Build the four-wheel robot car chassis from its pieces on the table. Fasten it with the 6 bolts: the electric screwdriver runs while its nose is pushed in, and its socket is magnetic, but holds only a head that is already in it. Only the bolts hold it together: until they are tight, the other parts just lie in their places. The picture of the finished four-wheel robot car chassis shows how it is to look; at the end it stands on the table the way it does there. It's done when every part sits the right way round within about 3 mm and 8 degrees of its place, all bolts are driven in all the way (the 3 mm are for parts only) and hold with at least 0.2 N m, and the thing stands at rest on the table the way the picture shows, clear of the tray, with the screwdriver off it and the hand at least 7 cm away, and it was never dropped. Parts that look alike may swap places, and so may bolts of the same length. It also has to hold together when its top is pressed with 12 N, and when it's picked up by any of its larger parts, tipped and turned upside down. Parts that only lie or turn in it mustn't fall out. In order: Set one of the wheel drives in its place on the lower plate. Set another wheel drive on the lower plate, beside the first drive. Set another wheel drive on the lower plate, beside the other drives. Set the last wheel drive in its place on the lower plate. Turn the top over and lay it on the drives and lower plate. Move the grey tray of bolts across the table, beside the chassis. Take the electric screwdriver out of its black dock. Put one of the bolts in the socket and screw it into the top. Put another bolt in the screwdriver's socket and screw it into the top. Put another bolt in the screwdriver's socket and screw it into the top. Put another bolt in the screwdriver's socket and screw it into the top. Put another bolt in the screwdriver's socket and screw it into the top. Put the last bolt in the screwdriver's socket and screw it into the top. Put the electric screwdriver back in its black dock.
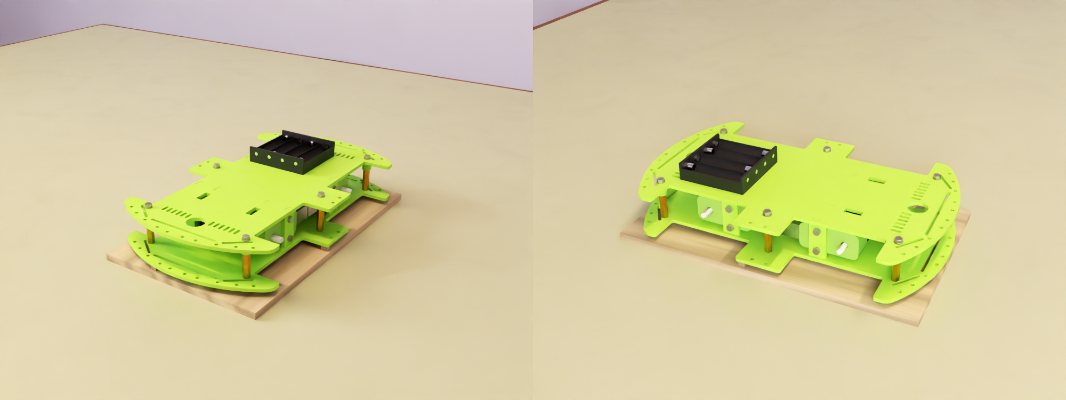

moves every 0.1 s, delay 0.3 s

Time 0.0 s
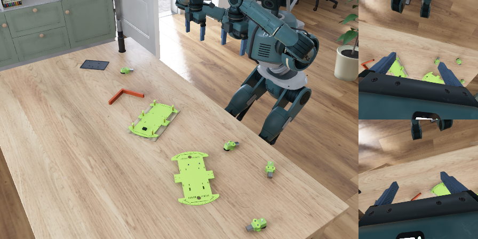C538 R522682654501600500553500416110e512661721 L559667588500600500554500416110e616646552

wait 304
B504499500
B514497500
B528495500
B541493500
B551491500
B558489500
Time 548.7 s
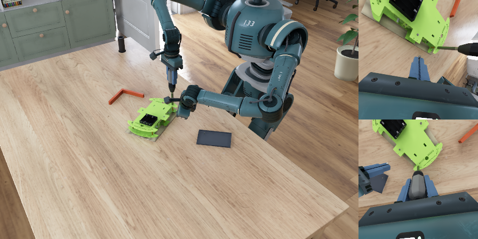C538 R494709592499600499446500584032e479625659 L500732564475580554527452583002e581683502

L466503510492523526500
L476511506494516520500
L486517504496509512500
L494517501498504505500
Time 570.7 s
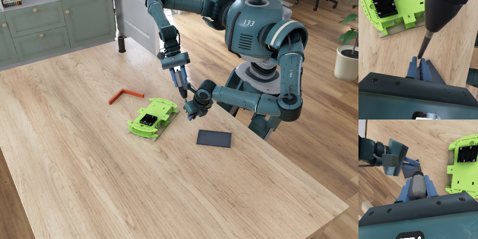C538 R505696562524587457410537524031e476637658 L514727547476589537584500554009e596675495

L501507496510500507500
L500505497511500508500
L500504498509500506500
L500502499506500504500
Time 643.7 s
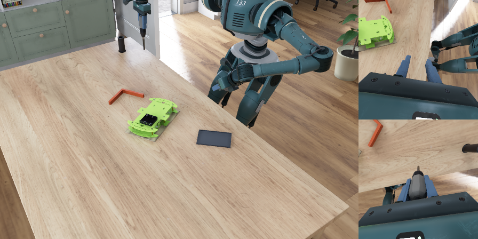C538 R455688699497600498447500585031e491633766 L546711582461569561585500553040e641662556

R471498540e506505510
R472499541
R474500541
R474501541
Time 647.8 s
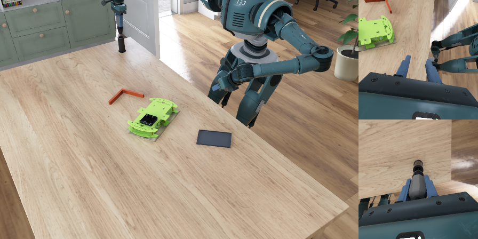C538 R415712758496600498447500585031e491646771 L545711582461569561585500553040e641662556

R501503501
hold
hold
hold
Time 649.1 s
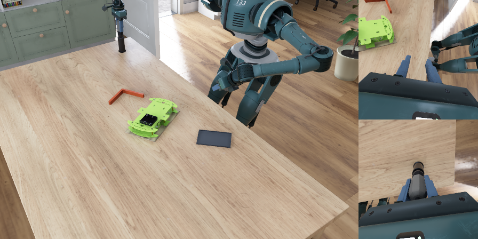C538 R415719758496600497446500584036e490648770 L546711582461569561585500553040e641662556

hold
R499496500
R499489500
R500477500
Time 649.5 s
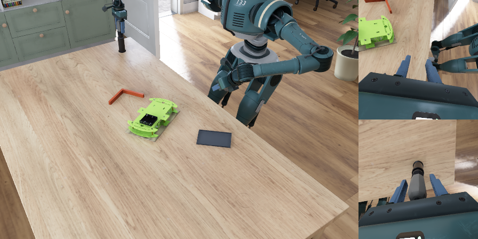C538 R416719758496600498446500584058e490648770 L546711582461569561585500553040e641662556

R501465500
R501458500
R500457500
R500464500
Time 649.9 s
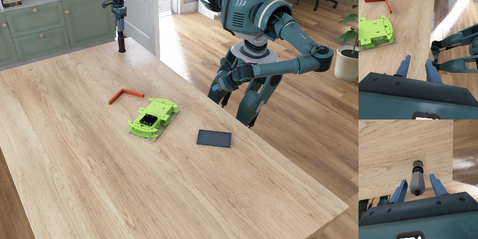C538 R416712758496600498446500584058e490647770 L546711582461569561585500553040e641662556

R500473500
R499484500
R499493501
hold
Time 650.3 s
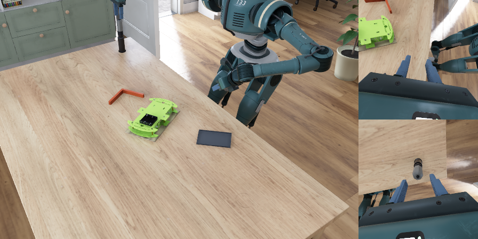C538 R416696758496600498446500584058e491642771 L546711582461569561585500553040e641662556

hold
hold
hold
hold
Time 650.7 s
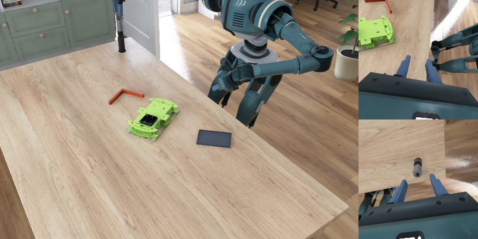C538 R415693758496600498446500584058e491641771 L546711582461569561585500553040e641662556

hold
hold
hold
hold
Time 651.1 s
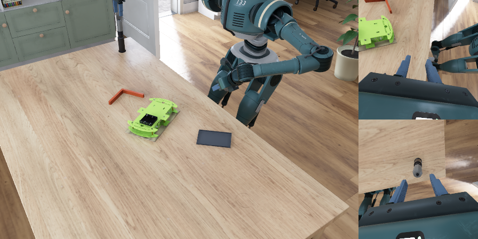C538 R416693758496600498446500584058e491641770 L546711582461569561585500553040e641662556

hold
hold
hold
hold
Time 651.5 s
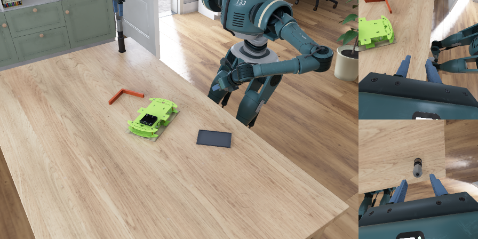C538 R416693758496600498446500584058e491641770 L546711582461569561585500553040e641662556

done
